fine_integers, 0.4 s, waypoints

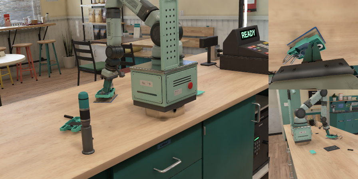R 382 34 66, 32 6 -95, -18 98 0, 6. Camera -1038 1251 552, 68 -69 -26, -72 -69 -5
38154,3417,6611,-2488,28012,475,621

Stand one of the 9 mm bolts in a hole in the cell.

38138,3413,6249,-2491,28011,475,36
